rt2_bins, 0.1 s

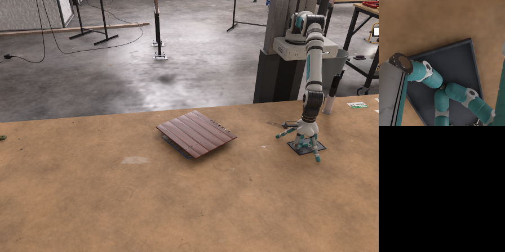R 725 -229 2, 2 -1 -100, -49 87 -2, 9, tips 0 -13 132, 111 -36 131, 8 10 132, -7 10 132, -110 -36 132. Base. Camera 1743 -894 864, -82 11 -56, 14 99 0

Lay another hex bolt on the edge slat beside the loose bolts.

0 128 128 128 128 128 128 249 128 130 128 128 128 128 127 126 128 129 126 128 128 128 128 128 128 128
